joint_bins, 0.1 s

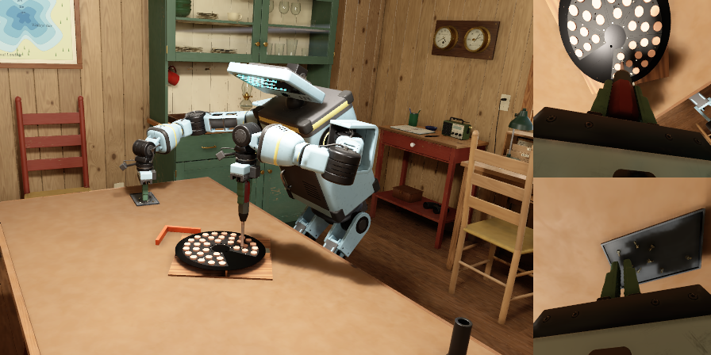R joints 109 51 -95 77 -93 77 39, 576 -388 30, 0 0 -100, -21 -98 0, 7. L joints 122 49 -83 113 -84 98 5, 465 222 207, 0 0 -100, -86 -50 0, 32. Torso joints 381. Base. Camera 1226 1461 719, -54 -79 -29, -84 55 6

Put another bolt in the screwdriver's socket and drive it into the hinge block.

128 128 128 128 128 128 128 20 128 128 128 128 128 128 128 0 128 128 128 128
